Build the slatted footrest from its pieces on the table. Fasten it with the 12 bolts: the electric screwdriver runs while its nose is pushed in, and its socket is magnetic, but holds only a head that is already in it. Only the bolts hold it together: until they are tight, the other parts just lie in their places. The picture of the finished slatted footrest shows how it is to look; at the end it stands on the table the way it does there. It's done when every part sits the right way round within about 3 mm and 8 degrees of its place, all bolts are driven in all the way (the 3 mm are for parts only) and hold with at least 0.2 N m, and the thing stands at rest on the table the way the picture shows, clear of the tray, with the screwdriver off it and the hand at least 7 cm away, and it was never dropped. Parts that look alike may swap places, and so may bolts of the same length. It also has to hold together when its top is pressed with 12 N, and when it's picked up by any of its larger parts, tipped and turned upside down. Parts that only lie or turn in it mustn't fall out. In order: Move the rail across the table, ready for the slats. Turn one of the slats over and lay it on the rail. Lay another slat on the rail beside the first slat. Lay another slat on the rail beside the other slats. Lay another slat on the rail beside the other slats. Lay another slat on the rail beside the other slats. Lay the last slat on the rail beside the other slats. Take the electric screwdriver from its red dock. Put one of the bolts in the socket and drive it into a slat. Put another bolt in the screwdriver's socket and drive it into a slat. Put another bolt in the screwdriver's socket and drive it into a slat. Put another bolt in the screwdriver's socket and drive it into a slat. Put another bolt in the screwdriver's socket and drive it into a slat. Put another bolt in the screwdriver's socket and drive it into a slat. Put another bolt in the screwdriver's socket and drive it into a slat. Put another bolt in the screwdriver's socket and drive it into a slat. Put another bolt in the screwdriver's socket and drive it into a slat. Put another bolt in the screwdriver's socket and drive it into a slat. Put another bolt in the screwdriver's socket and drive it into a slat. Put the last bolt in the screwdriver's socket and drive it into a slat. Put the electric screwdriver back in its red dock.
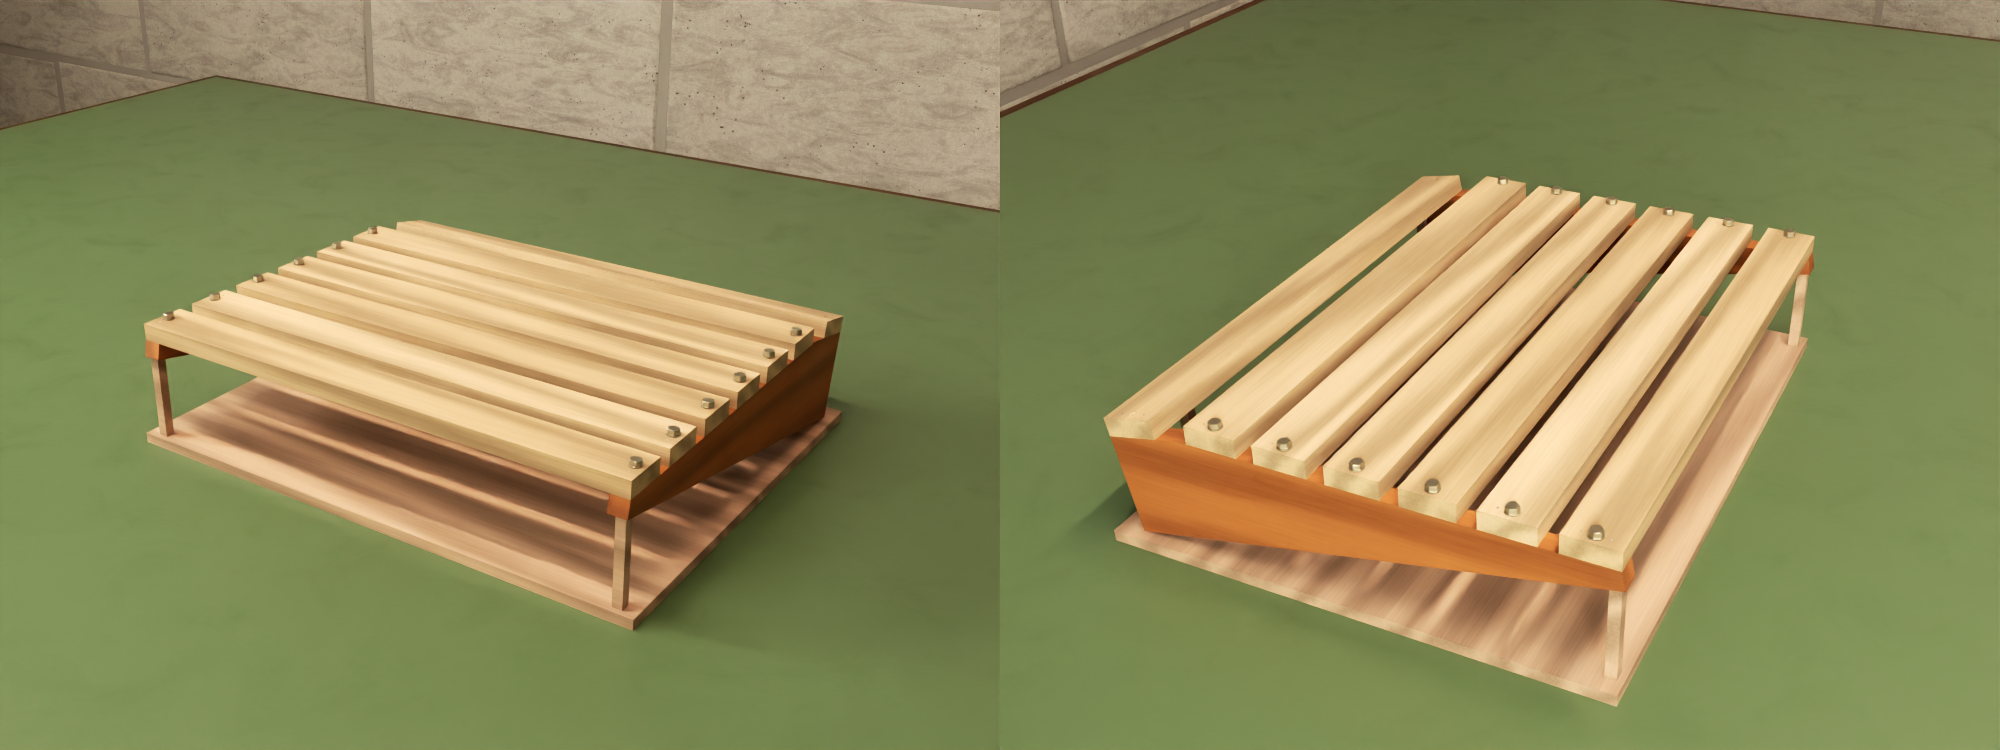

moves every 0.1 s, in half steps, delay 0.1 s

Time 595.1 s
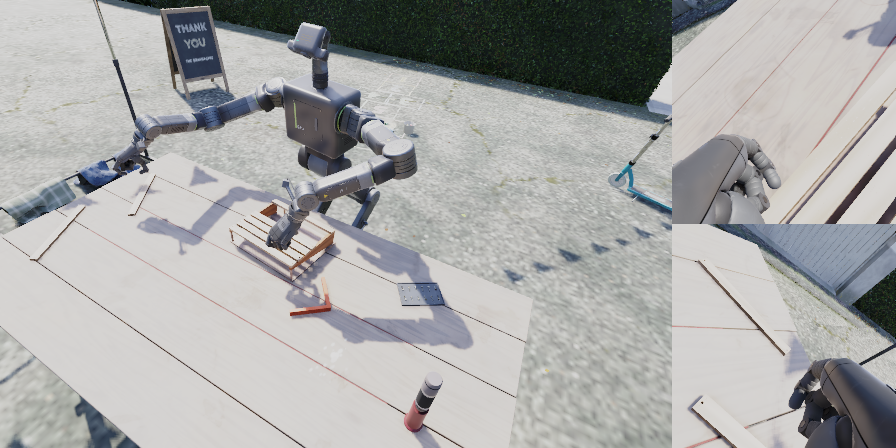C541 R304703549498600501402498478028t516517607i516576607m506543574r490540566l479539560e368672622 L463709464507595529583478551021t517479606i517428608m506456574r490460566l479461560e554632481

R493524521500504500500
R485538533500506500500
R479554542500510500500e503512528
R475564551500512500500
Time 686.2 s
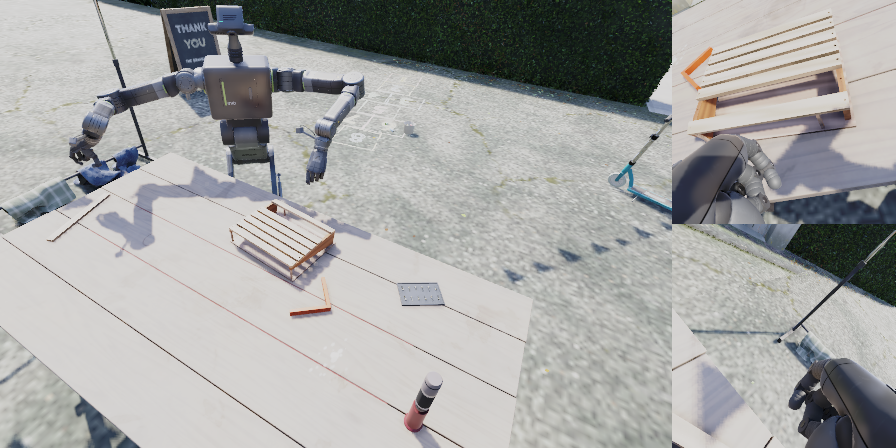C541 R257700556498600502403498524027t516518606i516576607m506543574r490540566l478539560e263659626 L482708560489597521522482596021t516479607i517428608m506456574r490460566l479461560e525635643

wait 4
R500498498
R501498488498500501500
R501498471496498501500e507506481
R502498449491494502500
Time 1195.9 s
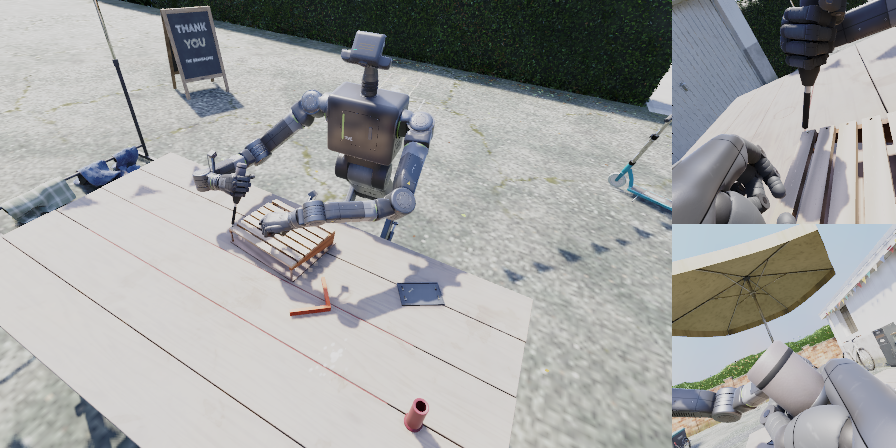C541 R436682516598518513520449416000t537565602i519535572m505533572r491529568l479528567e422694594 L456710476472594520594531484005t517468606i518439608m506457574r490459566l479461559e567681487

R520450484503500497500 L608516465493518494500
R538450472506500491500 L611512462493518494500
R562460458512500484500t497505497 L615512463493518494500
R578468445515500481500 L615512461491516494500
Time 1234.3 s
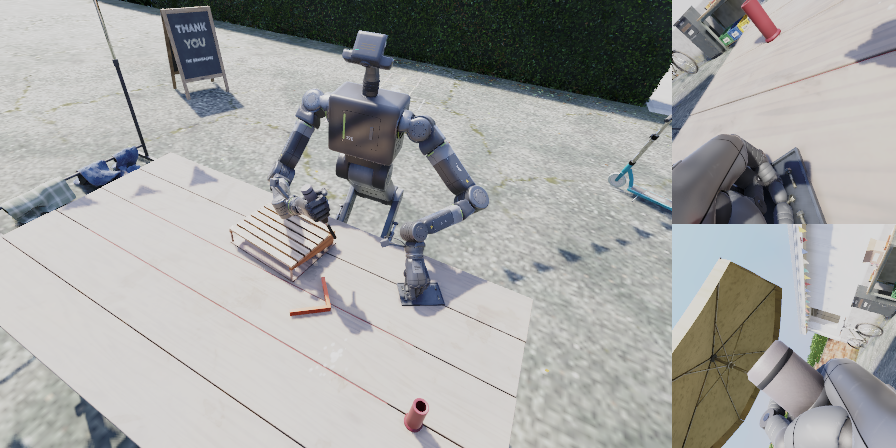C541 R504657465587451504500492400000t536563603i519535572m505533572r491529568l479528567e451703561 L574740436502600493492507599000t518460604i519446605m506457565r490459558l479460553e635690512

Lm500499499l500499499
Rm501510486 Lt500497499i501504499m500499499r500499499
Lr499498499l500499499
hold
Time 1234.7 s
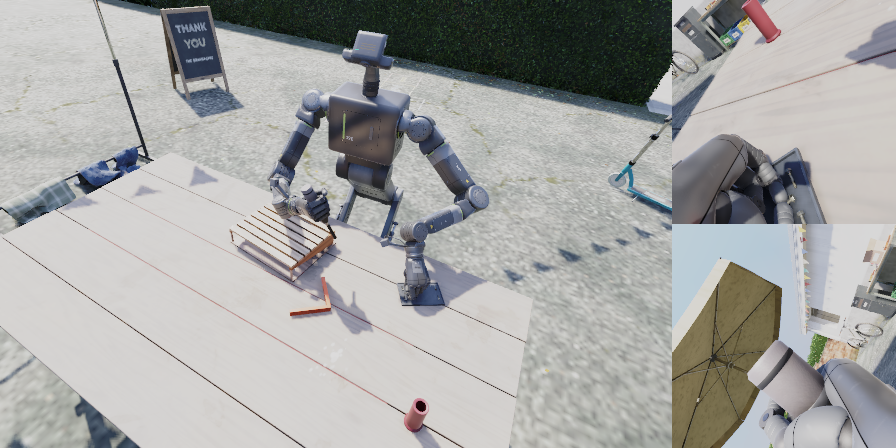C541 R504657465587451504500492400000t536563603i519535572m506533572r491529568l479528567e451703561 L574740436502600493492507599000t518460604i519446606m506455563r490458556l478459551e635690512

Rr499514483
Rm500510486 Lt500496499
Rl500511480
Le454582552
Ri502511484
Lt500496498i500505498
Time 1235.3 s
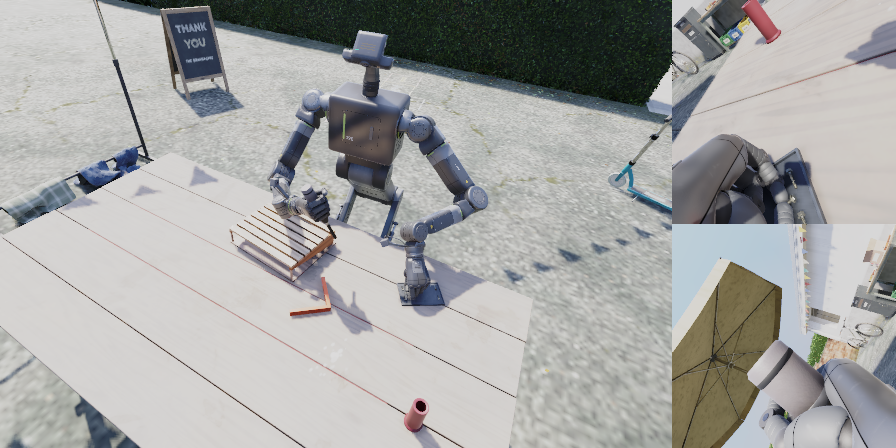C541 R504657465587451504500492400000t536563603i519535572m506533571r492529568l479528567e451703561 L573740436502600493492507599000t518460605i520446606m506455563r490457556l478458551e632694515

R499494504
Rm499510486 L501504504
Rr498514483 L503502505
L501496504
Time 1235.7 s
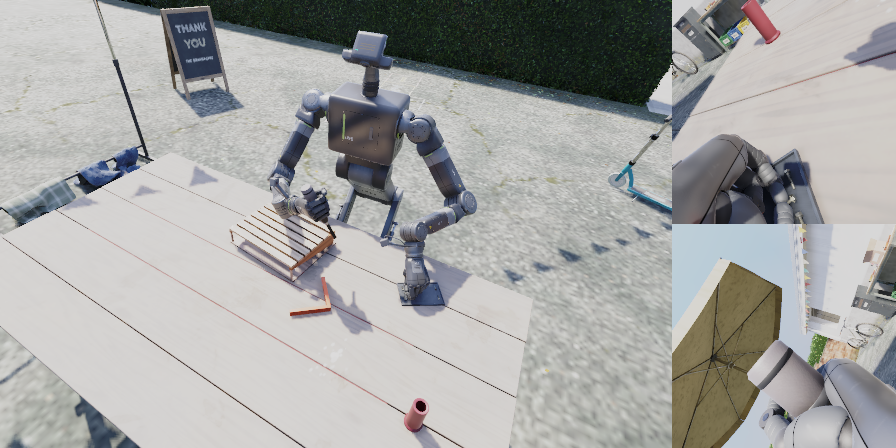C541 R504657465587451504500492400000t536563603i520535572m505533572r492529568l479528567e451703561 L574740436502600493492507599000t518460605i519447606m506455563r490457556l478458551e629700519

L501488504
L499476504
L499462506501500504500i501504498
L494452509503502513500
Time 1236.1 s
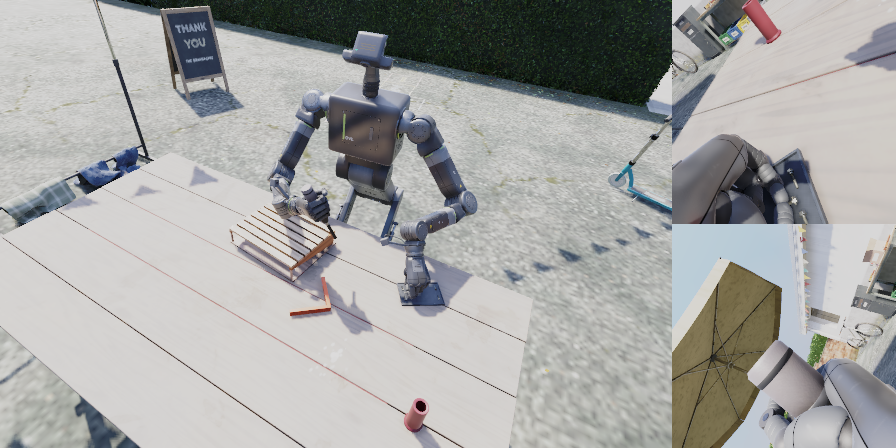C541 R504657465587451504500492400000t536563603i520535572m505533572r491529568l479528567e451703561 L574737437502600494492506599000t518460605i519447607m506455563r490457556l478458551e630699518

L487448509509506523500
R501496502 L476456515512510534500
R502496500 L467466518517514548500
R508496500m500510486 L461478523519516556500
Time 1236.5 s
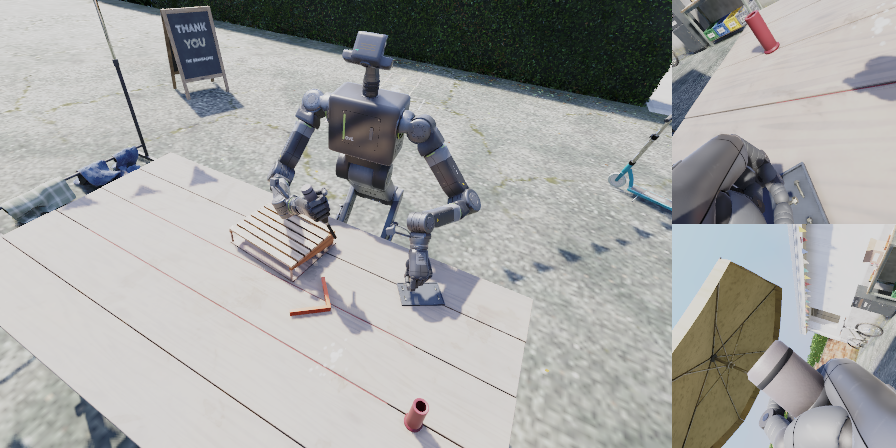C541 R504657465587451504500492400000t536563603i520535572m505533572r491529568l479528567e451703561 L570729439484599500496499600000t518460605i519447607m506455563r490457556l478458551e633697519

R517498498l499511480 L461484523520516561500
R529500493r498514484 L463488526522516561500
R542502488 L465488526521516563500t501496498
R551502484 L463488524521516563500t501495498i501505497
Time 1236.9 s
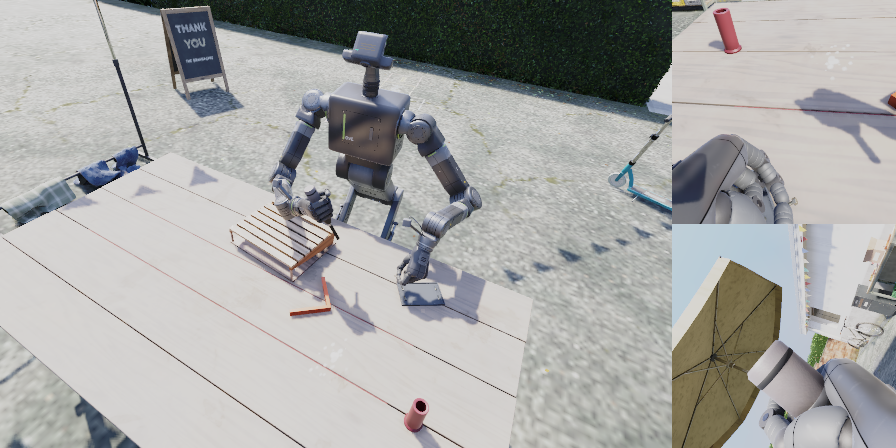C541 R508657463587450504500492400000t536563603i520535572m505533572r491529568l479528567e455703559 L560726444446583518511485598000t518460605i519447607m506455563r490457556l478458551e635699524

R556502481 L461490523521516563500
R559504480e539496475 L459492525522516561500
R561504480 L456492526522516561500
R561506480 L457488522518514558500
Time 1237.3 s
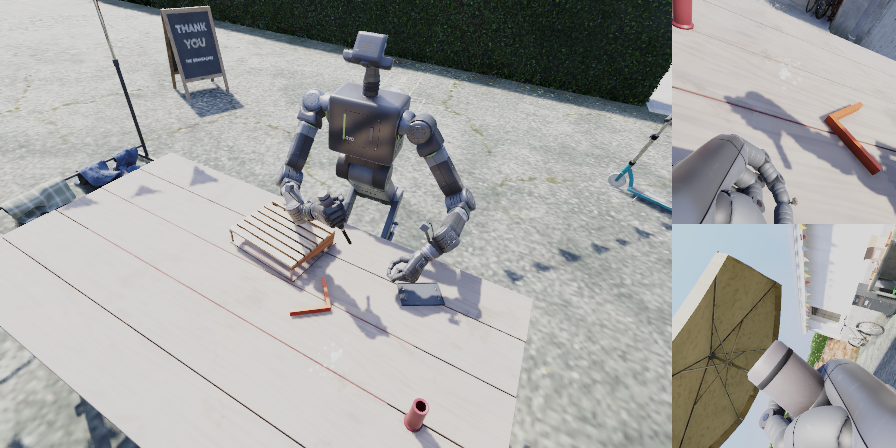C541 R520659459587450505500491400000t536563603i520535572m505533572r491529568l479528567e463703554 L551724450421550535529479594000t518459605i520447607m506455563r490457556l478458551e628706528

R559504480e535490474 L460482521516514551500
R554504483l500511480e523484473 L467478516513510538500
R547502485e516482477 L474476512510506525500
R537502491e513486481 L482476508505504514500
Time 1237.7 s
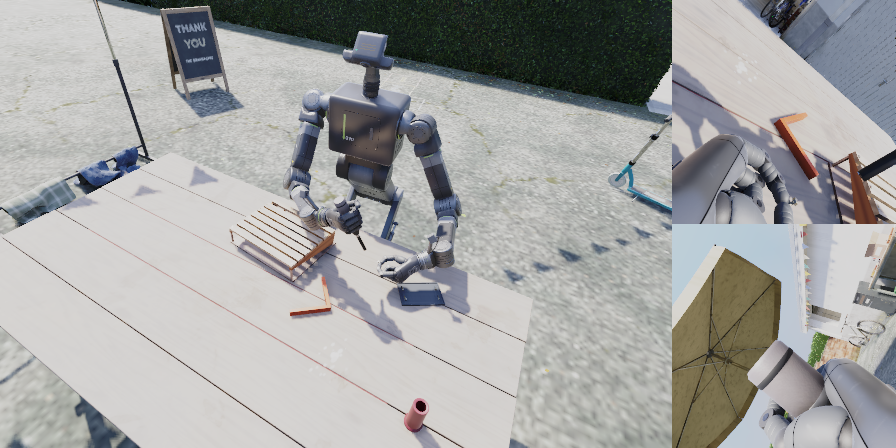C541 R531660454587450505500491400000t536563603i520535572m505533572r491529568l479528567e469701549 L543719453413518546543481588000t518459605i520447607m506455563r490457556l478458551e619711528

R526498494e508490485 L488482505
R515500498 L493488502
hold
hold
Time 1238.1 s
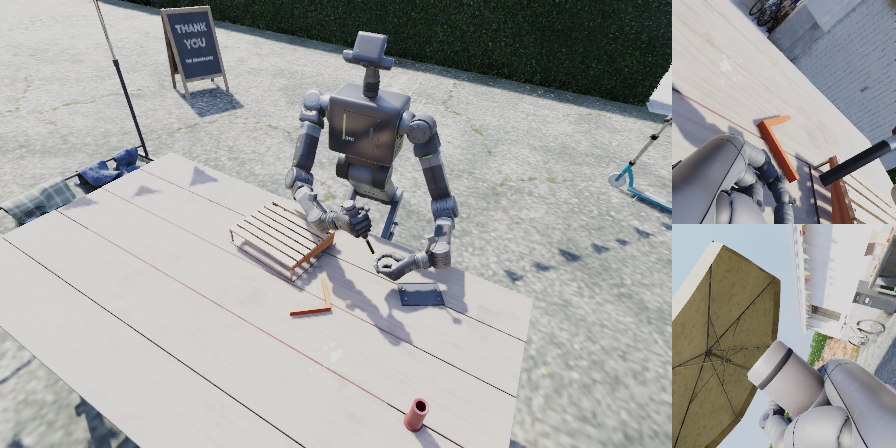C541 R536661453587450505500491400000t536563603i520535572m505533571r491529568l479528567e471700548 L541716454413514547545482588000t518459605i520447607m506455563r490457556l478458551e619711528

hold
Rm501510486
hold
Rr499514484 Lt501495498
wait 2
Rm500510486
hold
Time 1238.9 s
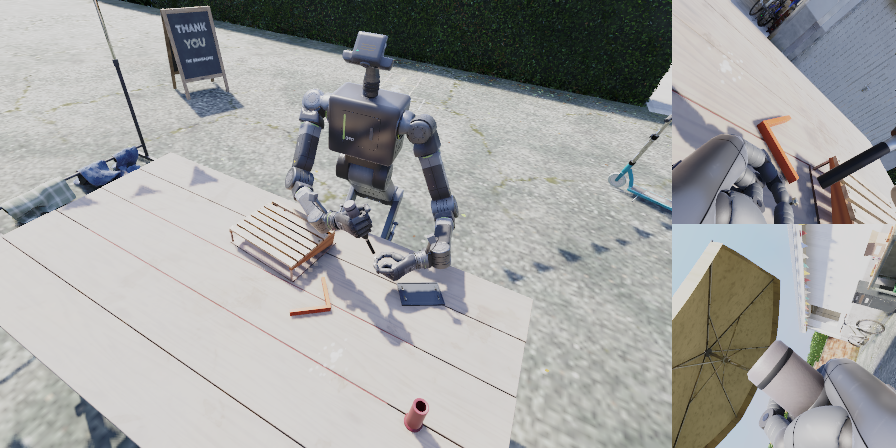C541 R536661453587451504500492400000t536563603i520535572m505533571r491529568l479528567e471700548 L541716454413514547545482588000t518459605i520447607m506455563r490457556l478458551e619711528

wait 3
Rm499510486
hold
hold
Lt502496498
Ri502510483
hold
hold
Rl499511480
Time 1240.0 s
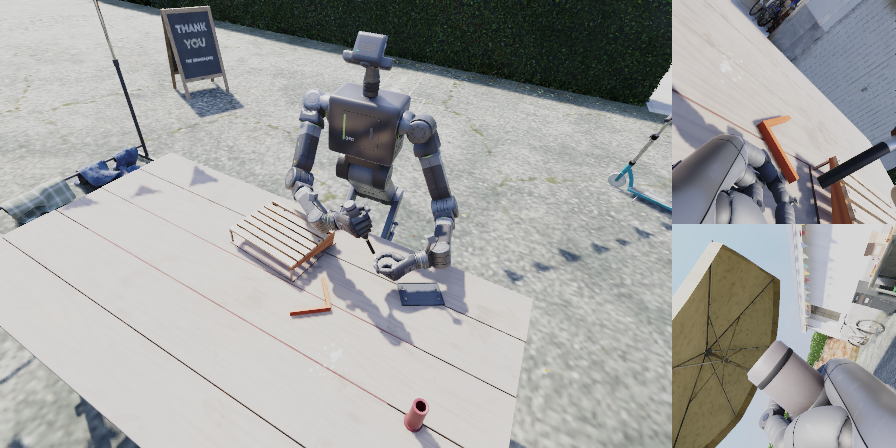C541 R536661453587451504500492400000t536563603i520535572m505533571r491529568l479528567e471700548 L541716454413514547545482588000t519459606i520447607m506455563r490457556l478458551e619711528

hold
Rr498514484
hold
Rm500510486 L499496504
L498492501
L498488501
L496480499
L494474499
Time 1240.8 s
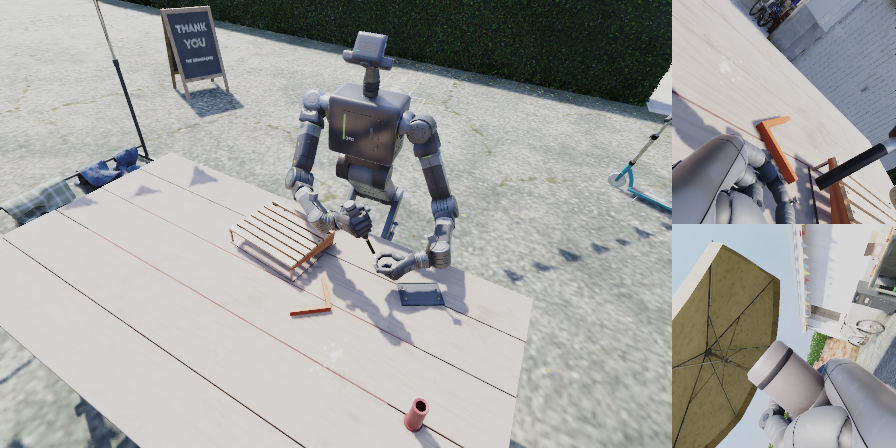C541 R536661453587451504500492400000t536563603i520535572m505533571r491529568l479528567e471700548 L541715454413514547545482588000t519459606i520447607m506455563r490457556l478458551e619711527

L495474497
L496480499
Rl500511480 L498486500
hold
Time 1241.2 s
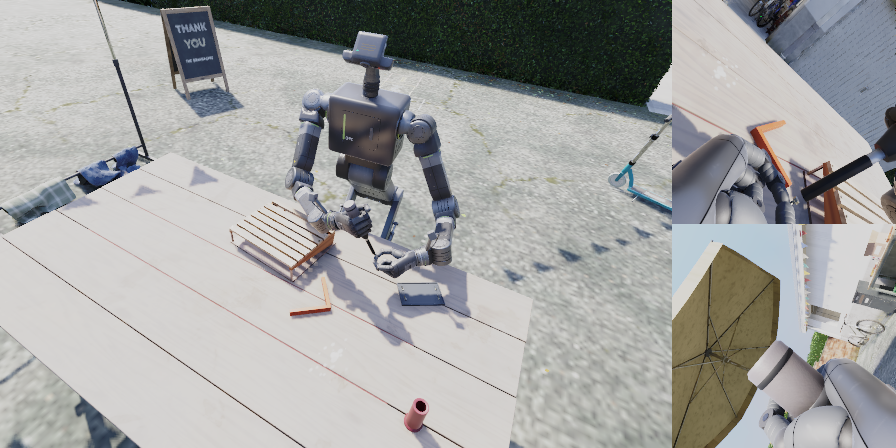C541 R536661453587451504500492400000t536563603i520535572m505533571r491529568l479528567e471700548 L540711453413515547545482588000t519459606i520447607m506455563r490457556l478458551e619710526

hold
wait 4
L497496503
hold
L497494503
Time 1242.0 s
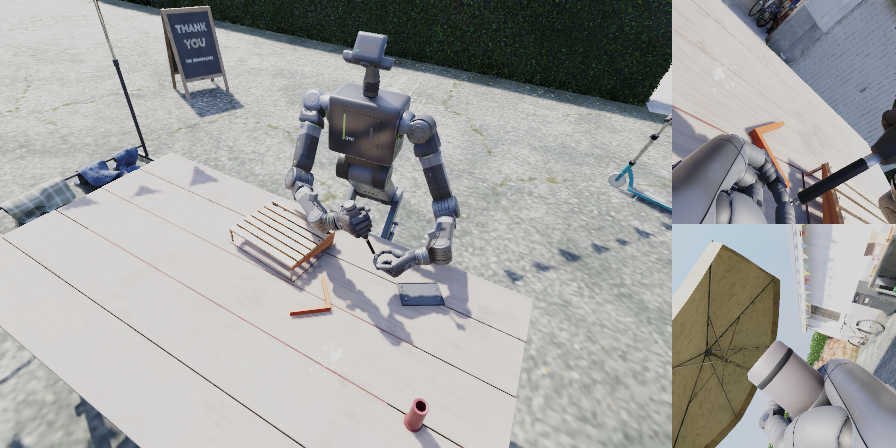C541 R536661453587451504500492400000t536563603i520535572m505533571r491529568l479528567e471700548 L540711453413514547545482588000t519459606i520447607m506455563r490457556l478458551e619710525

L496492501
L496490501
R501496504 L495488503
L497490503
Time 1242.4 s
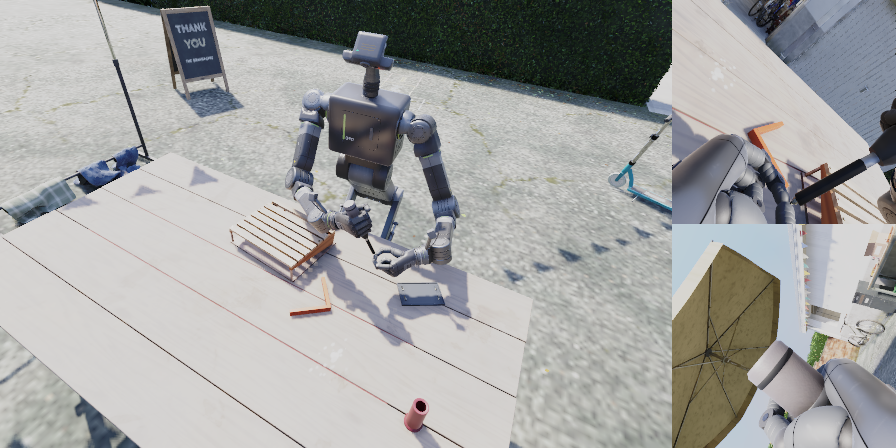C541 R536661453587451504500491400000t536563603i520535572m505533571r491529568l479528567e471699548 L539710453413514547545482588000t519460606i520447607m506455563r490457556l478458551e619710525

Rm501510486 L498492501
hold
hold
hold
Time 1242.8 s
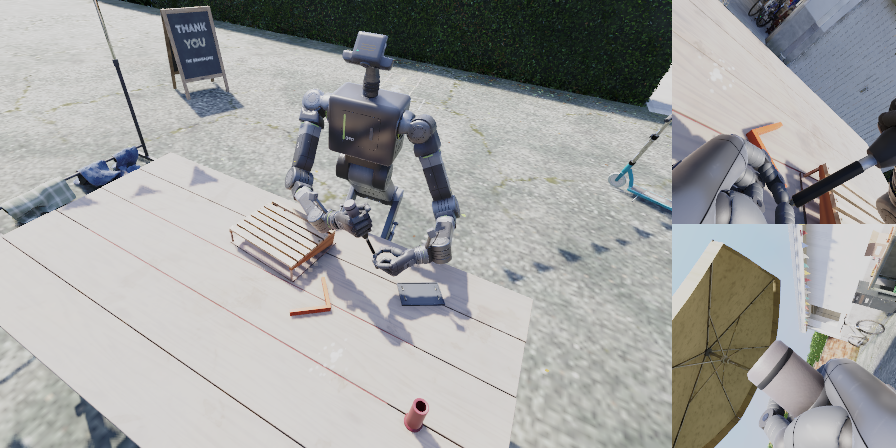C541 R536661453587451505500491400000t536563603i520535572m506533571r491529568l479528567e471699548 L539709452413514547545482588000t518460606i520447607m506455563r490457556l478458551e619710525

hold
Rm500510486 Lt502492496i501507495m500500501l500500501
L497492503t503488493i502512492r500500501
L495488503t503486491i502513490
Ri502511484m499510486 L493486502i502514490
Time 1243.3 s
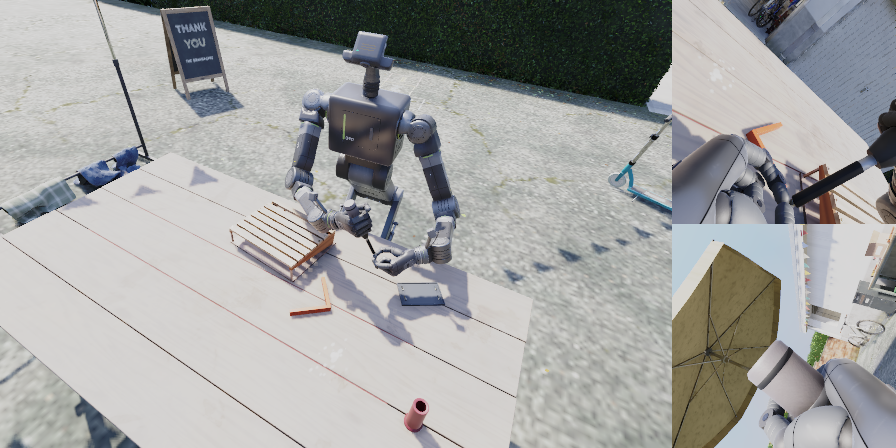C541 R536661453587451505500491400000t536563603i520535572m506533571r491529568l479528567e470699547 L539709453413514547545482588000t518460606i520447607m506455563r490457556l478458551e619710525

L493486502m500500499r500500499
Rl499511480 L493488502l501500499
hold
hold
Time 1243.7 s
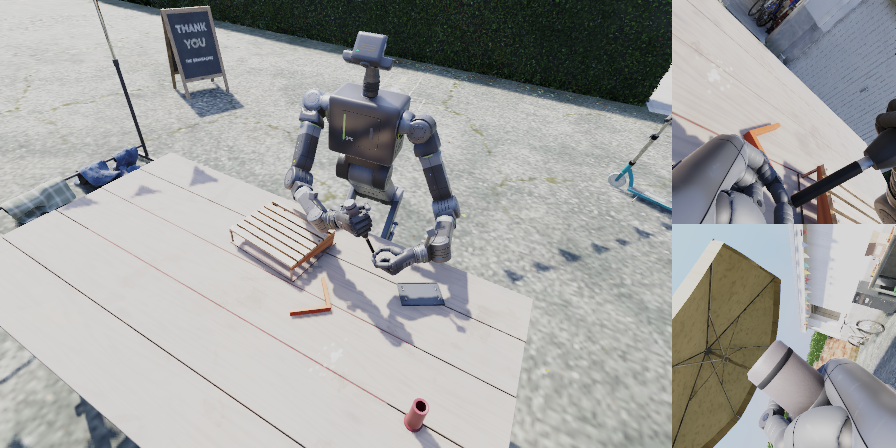C541 R536660453587451505500491400000t536563603i520535572m505533571r491529568l479528567e470699547 L538708453413514547545482588000t518459606i519447607m506455563r490457556l478458551e619710525

L498492501i503513491
L496490501
hold
hold
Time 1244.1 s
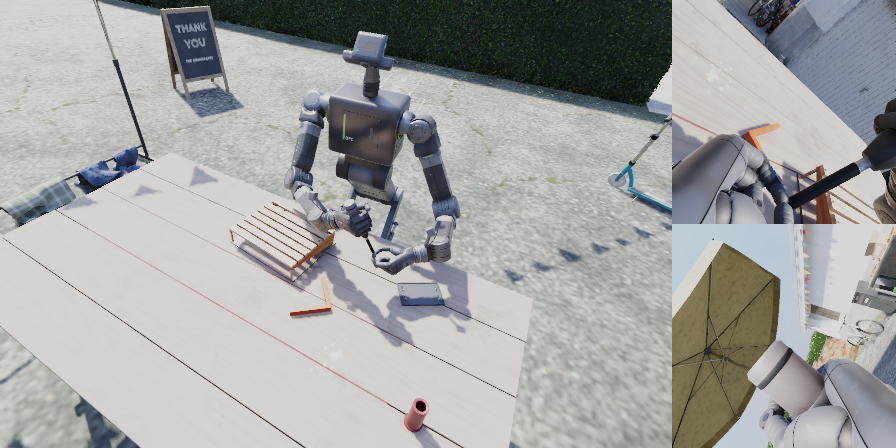C541 R536660453587452505500491400000t536563603i520535572m505533571r491529568l479528567e470699547 L538708452413514547545482588000t518459606i519447607m506455563r490457556l478458551e619710524

L497490503
hold
hold
hold
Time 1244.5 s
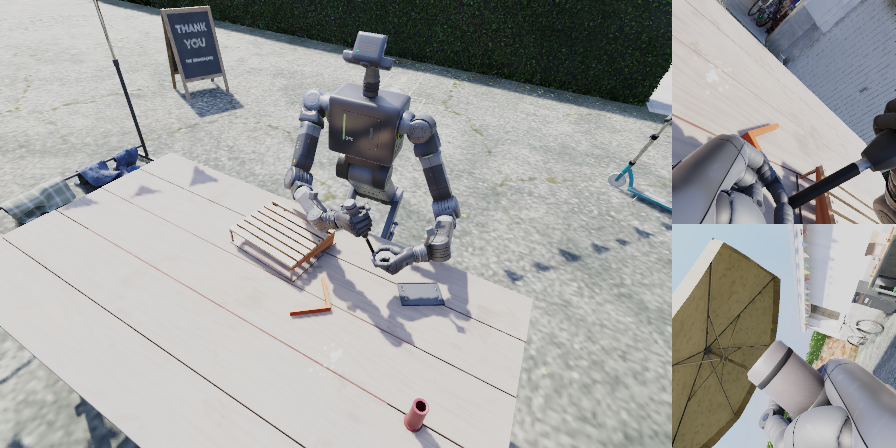C541 R536660453587452505500491400000t536563603i520535572m505533571r491529568l479528567e470699547 L538707453413514547545481588000t518459606i519447607m506455563r490457556l478458551e619710524

Lt504486491
hold
hold
hold
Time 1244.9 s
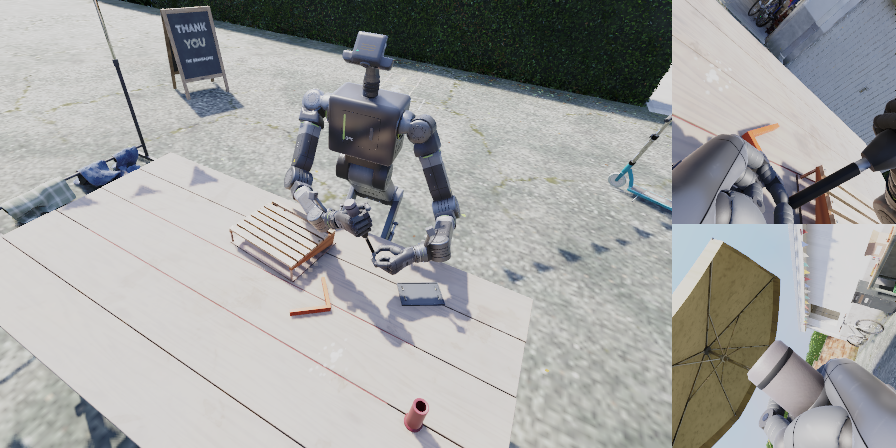C541 R536660453587452505500491400000t536563603i520535572m505533571r491529568l479528567e470699547 L538707453413514547545481588000t518459606i519447607m506455563r490457556l478458551e619710524

Rm500510486
Rl500511480
hold
hold
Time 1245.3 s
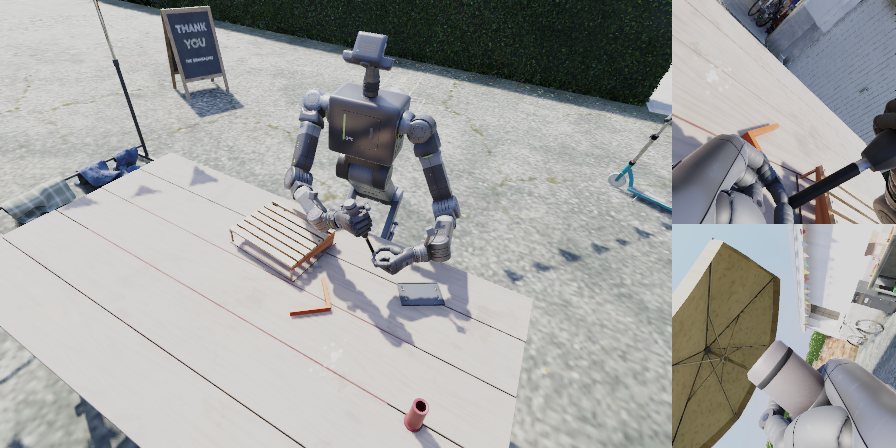C541 R536660453587452505500491400000t536563603i520535572m505533571r491529568l479528567e470699547 L538707453413514547545481588000t518459606i519447607m506455563r490457556l478458551e619710524

hold
hold
hold
hold
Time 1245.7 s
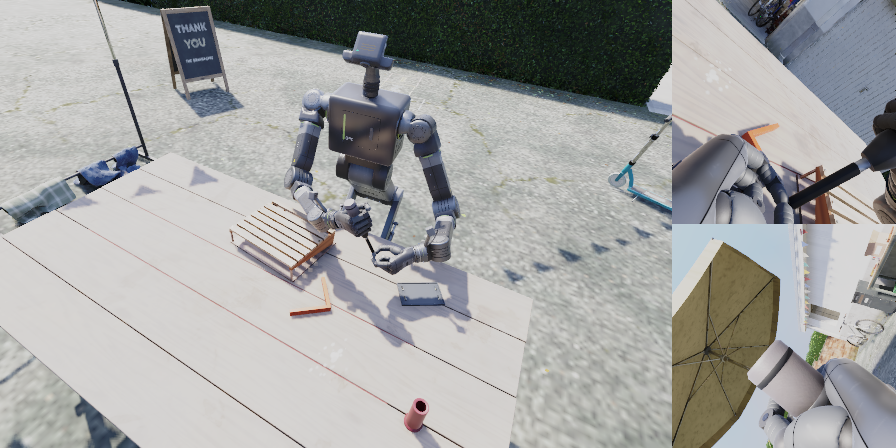C541 R536660453587452505500491400000t536563603i520535572m506533571r491529568l479528567e470699547 L538707453413514547545481588000t518459606i519447607m506455563r490457556l478458551e619710524

hold
L498494501
L500496502
L501498502
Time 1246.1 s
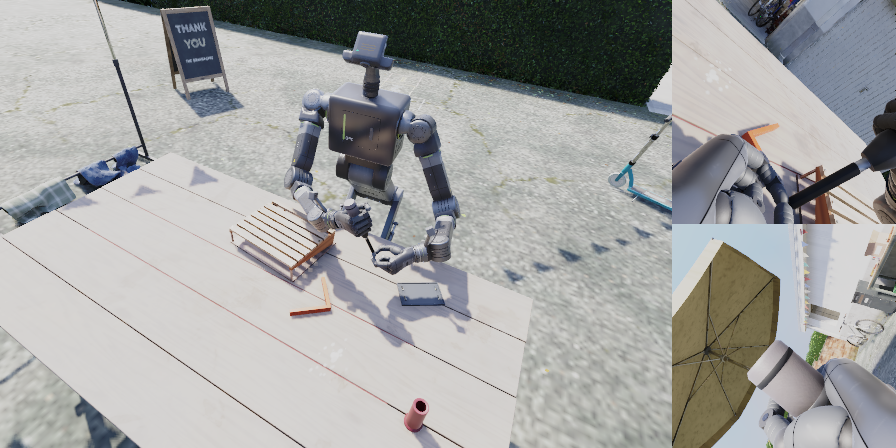C541 R536660453587452505500491400000t536563603i520535572m506533571r491529568l479528567e470699547 L538707453413514547545482588000t518459606i519447607m506455563r490457556l478458551e619710524

Rl499511480 L503500503
L503500503
L501502502t503490494i502510494
Lt501497498i501503498
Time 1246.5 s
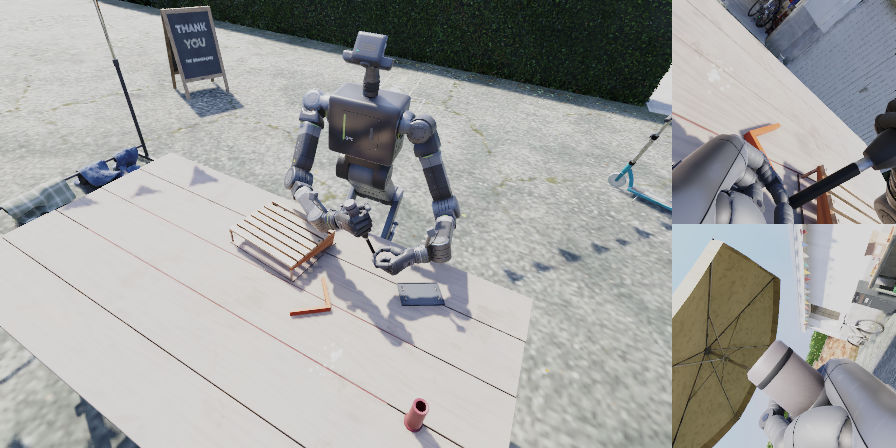C541 R536660453587451505500491400000t536563603i520535572m506533571r491529568l479528567e470699548 L538708453413514547545482588000t518459606i519447607m506455563r490457556l478458551e619710525

L500498502t500501500i500499500
Lt500502500
Lt500503500i499497500
Lt500503500i499497500
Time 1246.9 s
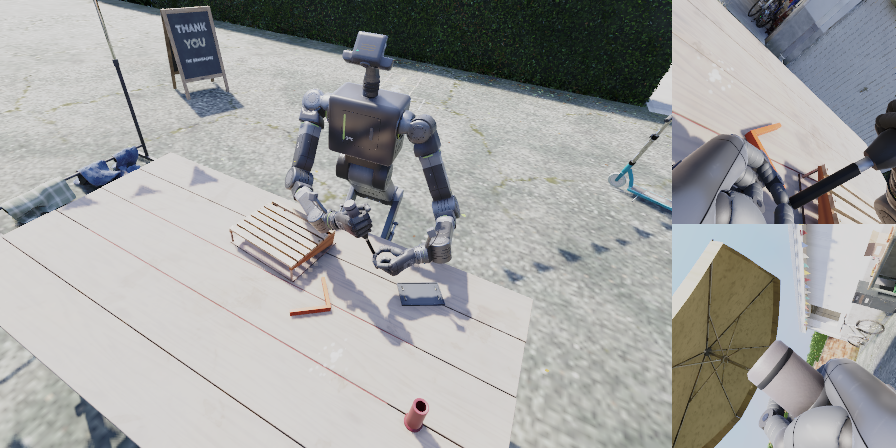C541 R536661453587451504500491400000t536563603i520535572m506533571r491529568l479528567e471699548 L539709452413514547545482588000t517461606i519446607m506455563r490457556l478458551e619710525

Lt500506500i499493500m500501502r500501502l500501501
Li499492500m500501506r500501504l500502504
Ri501511484 Li499494501m500500507l501502506
Li500498501m500500506r500501506l500500504
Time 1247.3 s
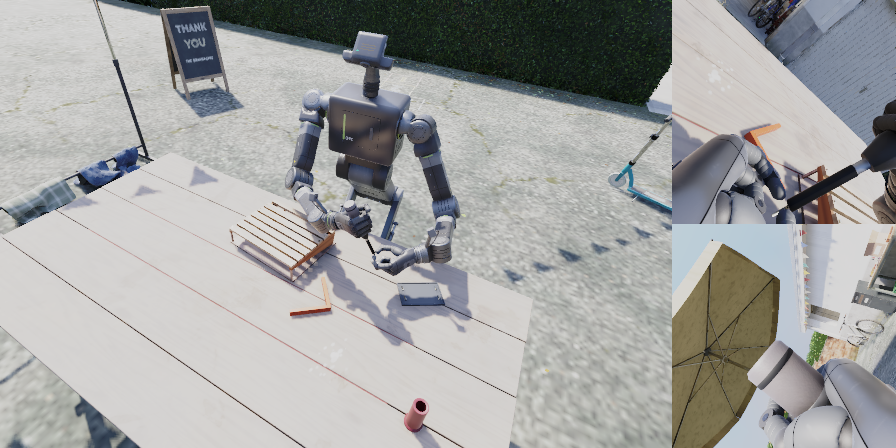C541 R536661453587451504500492400000t536563603i520535572m505533571r491529568l479528567e471700548 L539708452413514547545482588004t518467606i518438607m506456568r490458559l478460554e619710525

Li500501501m500500506l500500502
L504498501m500501504r500499503l500500502
Rt498504498 L508498500m500500503r500500502
L518500494r500500502
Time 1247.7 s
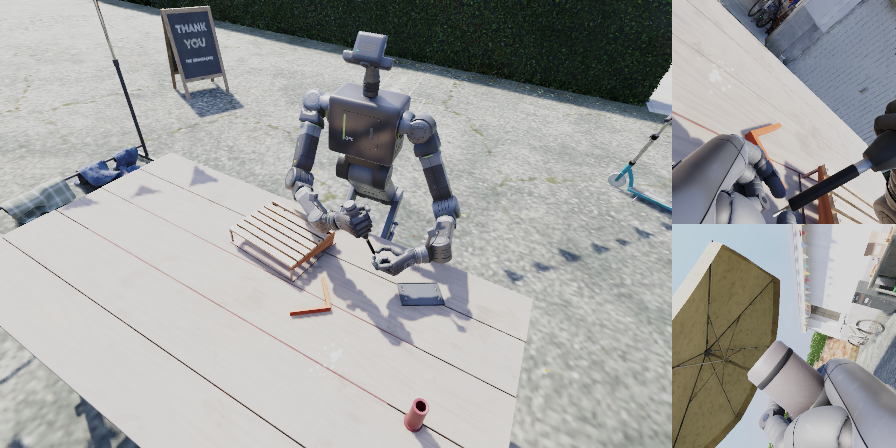C541 R536661453587451504500492400000t536563603i519535572m505533571r491529568l479528567e471700548 L539708452413515547544482588004t518467606i518439608m506457573r490458564l478460557e619710525

R497494503e494494499 L523500491l500500502
R487494509t498505497 L516498492498500500500
R473496516499500504500t497505497i502511484l500511480e467498508 L501498496494502499500m500500501r500501501
R450498529499498506500 L471498507491504496500l501501501
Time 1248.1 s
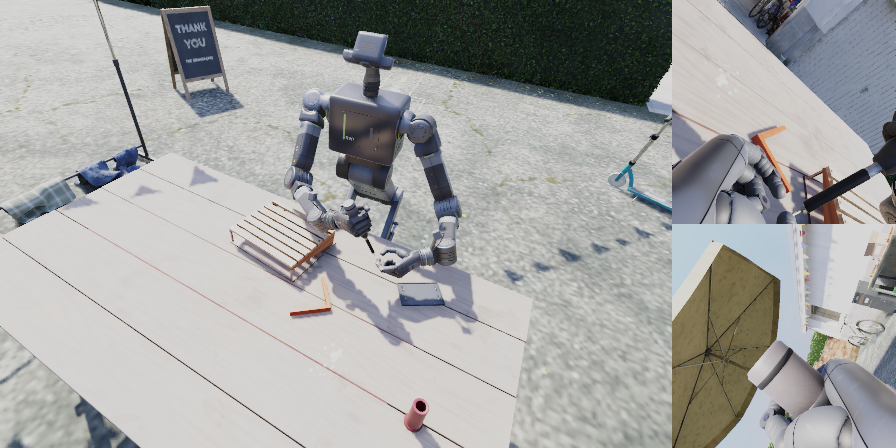C541 R534661454587451504500492400000t535564603i519535572m505533571r491529568l479528567e468700549 L542709450413515547545483588005t518467606i518439608m506456574r490459565l478460559e620709524

R431496536498498510500t497505497e445510531 L444496519487506495500
R412496546497498512500t499503499 L418494531485508492500
R403496550497498512500t499502499 L406494536484508492500
R399498551497498512500e426500549 L399494541482508491500
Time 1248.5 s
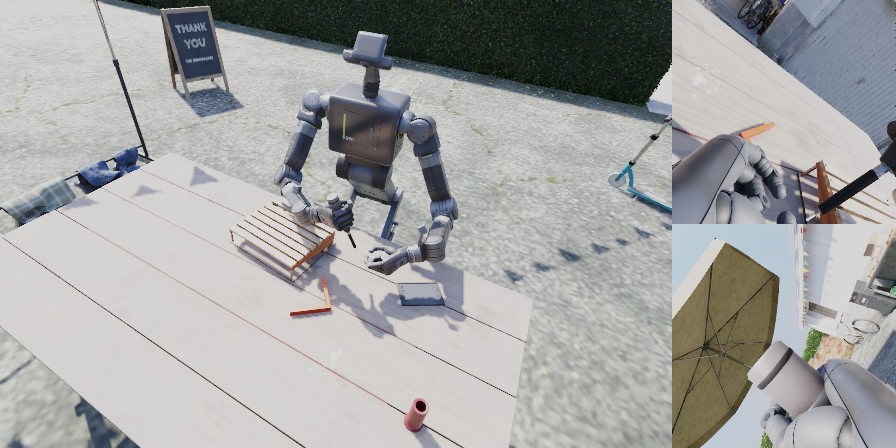C541 R521661461590456505502491400000t535563603i519535572m505533571r491529568l479528567e459701554 L531709454416523550548488587004t518467606i518439608m506456574r490460566l479461560e617710523

R398498553497496512500t499502499e442504551 L396494546481508493500
R402498554497496512500e454508550 L398494545483508494500
R402498554497496512500r499514483 L396496544483508494500
R402498554497496512500i503510483 L397498540482508491500
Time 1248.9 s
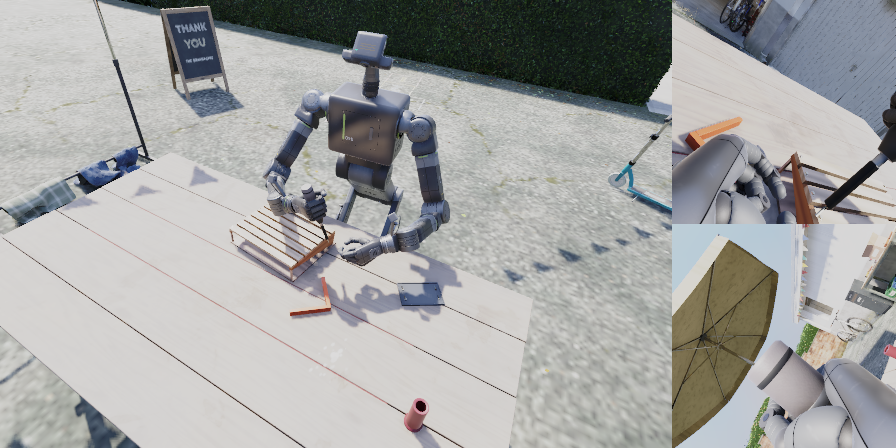C541 R501662471593463507504490401000t536563603i519535572m505533571r491529568l479528567e446702565 L510709462421533551553496585004t518467606i518439608m506456574r490460566l479461560e608712521

R400496553497496514500 L395498542482508491500
R402498554497496514500e458490545 L399496543482508491500
R401500556497496512500 L398494545481508493500e430506493
R400502553499496512500 L401492543481508493500
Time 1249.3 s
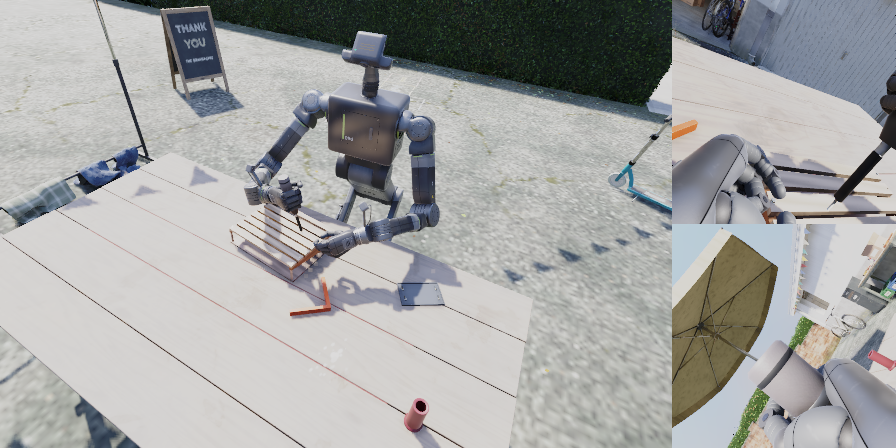C541 R479663483595472510507489401000t536563603i520535572m506533571r492529568l479528567e434700577 L487709471426545551559504581004t518467606i518439608m506456574r490460566l479461560e593713517

R396498552497496512500 L399494543482506491500
R397498550497496514500r498514484 L399494543482506491500e444480469
R401498551497496514500i502511484e468476529 L397494542483508494500e455466450
R402498552497496514500 L397494540483508494500e453454439
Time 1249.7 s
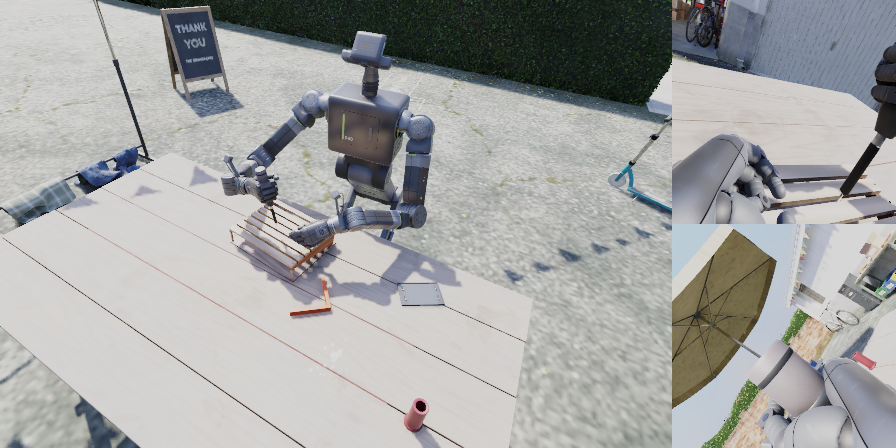C541 R458663493597480512510489401000t536563603i520535572m505533571r491529568l479528567e426695585 L466708480432555548563511577004t518467606i518439608m506456574r490460566l479461560e581710512

R407500551497496512500 L399494541484508492500e439452446
R407500549497498512500 L401492539482508491500
R415502545497498512500l499511480 L404494538481508493500
R429508536498498510500i501510484 L413494536483506494500
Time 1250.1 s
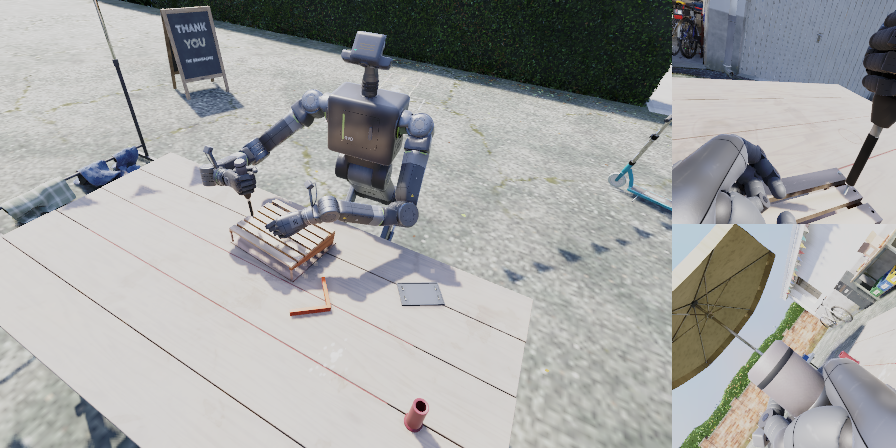C541 R440665503598487513512489401000t536563603i520535572m505533571r491529568l479528566e420690590 L446708487438564545569516571004t518467606i518439608m506456574r490460566l479461560e566702505

R448516526498496508500 L427494529487504495500e430472501
R472524514 L448494520490504498500
R488524505 L468496513494502499500e468478494
R500518502 L488498507
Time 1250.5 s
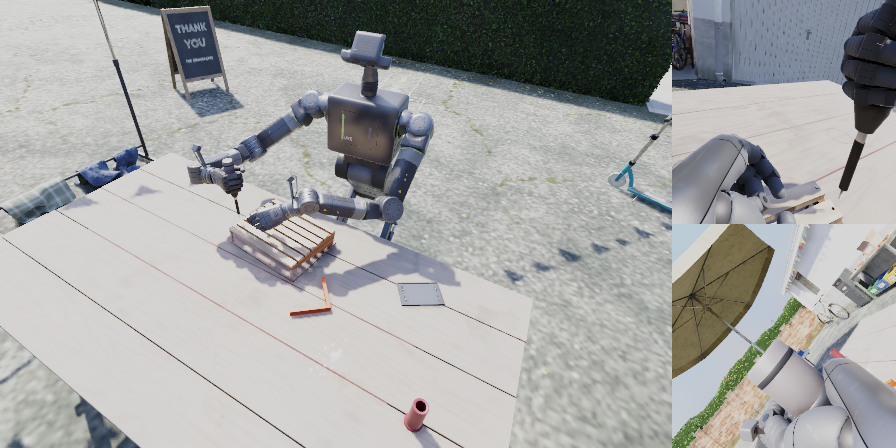C541 R432669506598490515514489402000t536563603i519535572m505533571r491529568l479528566e419688589 L434707492441569542571519567004t518467606i518439608m506456574r490460566l479461560e557698505

R501512502 L497496503498500500500
hold
hold
hold
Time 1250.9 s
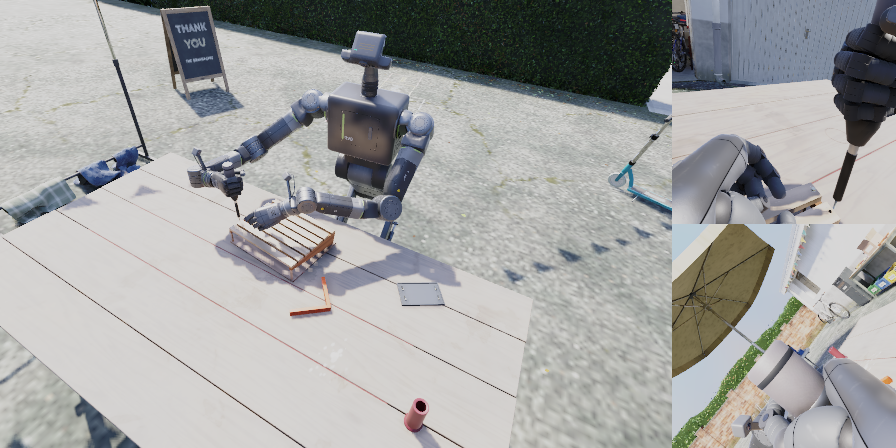C541 R431672506598489515514489402000t536563603i519535572m505533571r491529568l479528566e419689589 L433707492442570542571519567004t518467606i518439608m506456574r490460566l479461560e555697504

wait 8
Ri502510484
hold
Rl500511480
hold
hold
hold
hold
hold
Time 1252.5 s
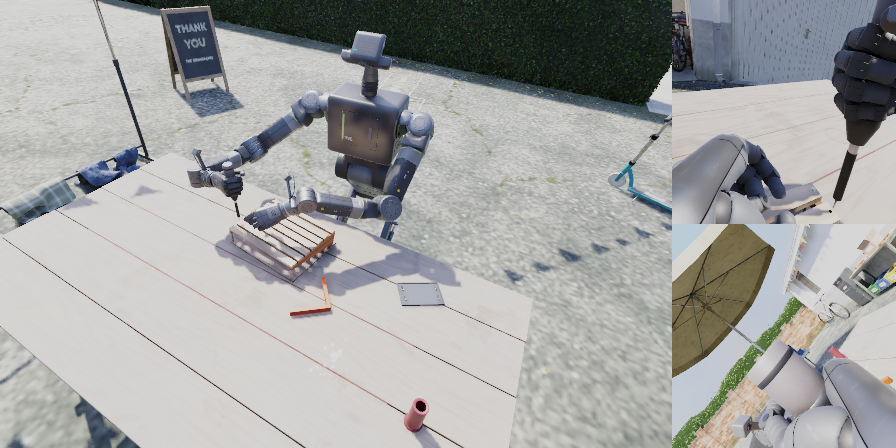C541 R431672506598489515514489402000t536563603i520535572m505533571r491529568l479528566e419689589 L433707492442570542571519567004t518467606i518439608m506456574r490460566l479461560e555697505

hold
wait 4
R504496501
R504498499
R505500495
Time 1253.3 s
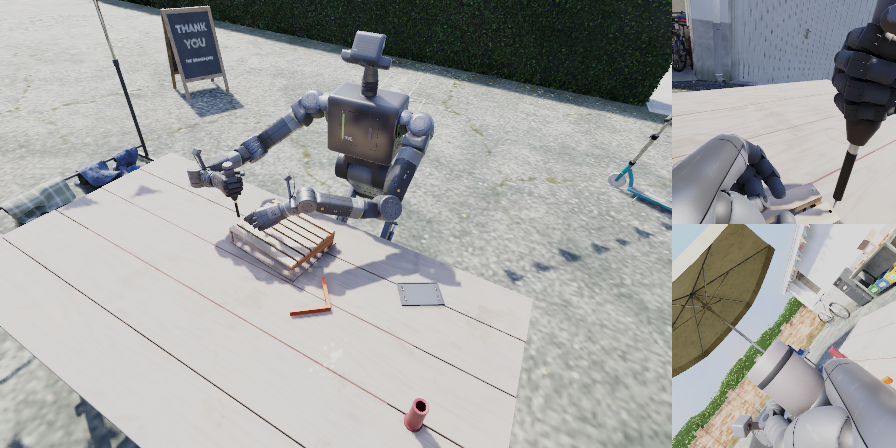C541 R431672506598489515514489402000t536563603i520535572m505533571r491529568l479528566e420689589 L433707492442570542571519567004t518467606i518439608m506456574r490460566l479461560e555697505

R505500495
R504500499r498514484
R504500501
hold
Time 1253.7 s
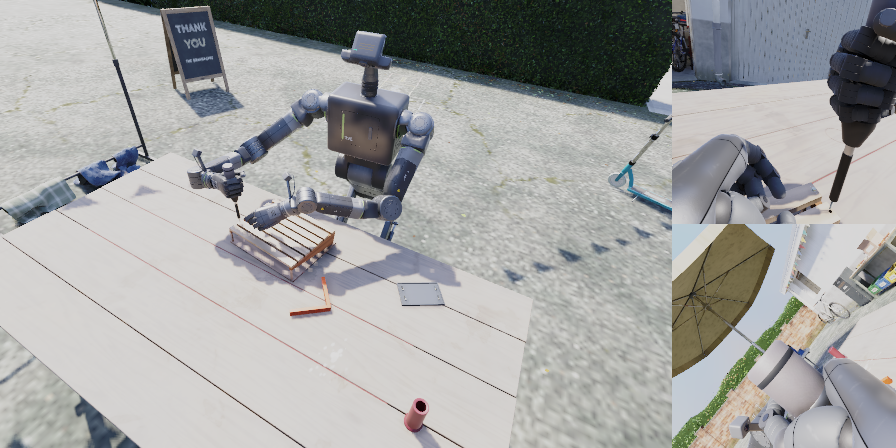C541 R432673505598489515514489402000t536563603i520535572m505533571r491529568l479528566e420689588 L433708492442570542571519567004t518467606i518439608m506456574r490460566l479461560e555697505

Rl499511480
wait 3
R503500503
R503504505
R503506503
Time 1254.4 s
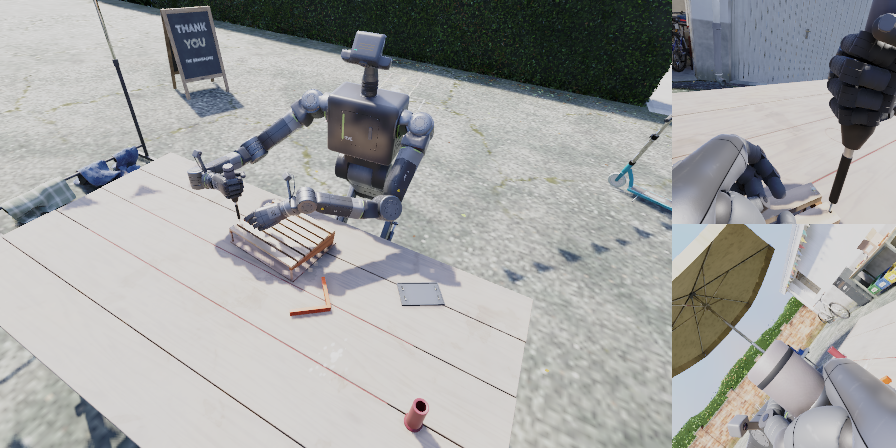C541 R432673506598490515514489402000t536563603i520535572m505533571r491529568l479528566e420689588 L433707492442570542571519567004t518467606i518439608m506456574r490460566l479461560e555697505

hold
hold
R504496501
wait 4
R504500501
R504504501
